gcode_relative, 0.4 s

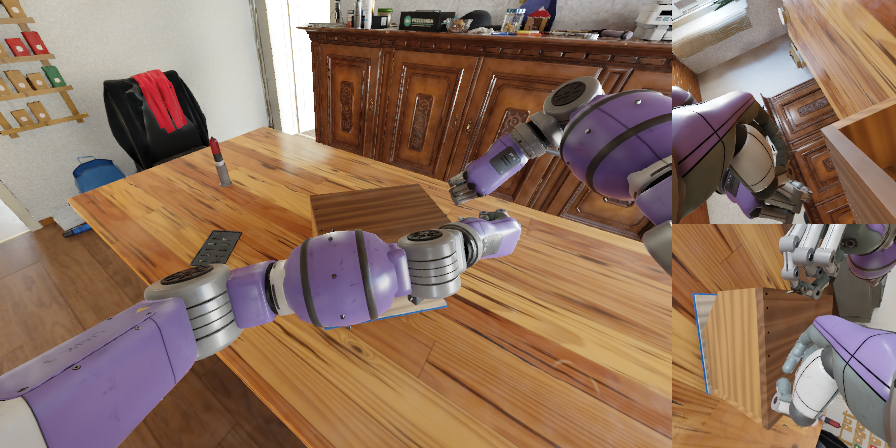R 683 -194 256, 60 31 -74, -70 65 -29, 1, tips 18 35 107, 18 59 108, 6 43 74, -10 40 66. L 579 -201 258, 97 -10 -24, 11 99 0, 0, tips 18 -40 106, 19 -53 108, 7 -44 71, -10 -41 63. Base. Head 7 39. Camera 171 10 564, 77 9 -64, 12 -99 0

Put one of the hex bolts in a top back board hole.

T1 G91 G1 X0.0 Y0.0 Z0.0 A0.0 B0.0 C0.0 S1.7
T2 G91 G1 X0.1 Y0.0 Z-23.1 A0.0 B0.0 C0.0 S0.2
T2 M100 (middle) 0.1 0.3 1.1
